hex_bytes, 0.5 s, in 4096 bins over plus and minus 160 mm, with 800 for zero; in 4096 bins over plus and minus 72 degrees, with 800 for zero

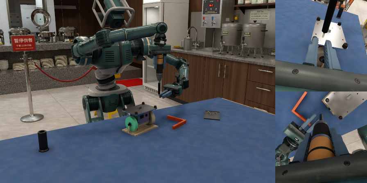R 120 245 1451, 0 100 0, -97 0 -26, 37. L 141 418 1469, -70 20 -69, -70 1 71, 13. Base. Camera 590, 0 26 97, 100 1 0

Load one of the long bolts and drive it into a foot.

8CCB7E75D800800800B7968A6D34317A764A99CDA2800800800
